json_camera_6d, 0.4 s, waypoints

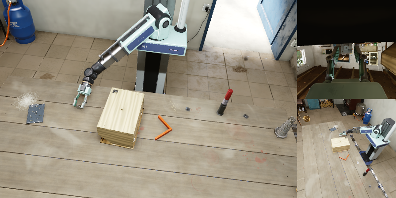R -456 42 1658, -29 92 -26, 95 26 -14, 44. Base. Camera 1339, 8 -65 -75
{"arm": {"position": [-0.456, 0.042, 1.658], "rotation": [0.058, 0.284, 0.957, 0.955, 0.264, -0.136], "gripper": 0.044}, "base": [0.000, 0.000, 0.000]}

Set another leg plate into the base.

{"arm": {"position": [-0.455, 0.043, 1.659], "rotation": [0.050, 0.297, 0.954, 0.955, 0.264, -0.133], "gripper": 0.004}, "base": [0.000, 0.000, 0.000]}
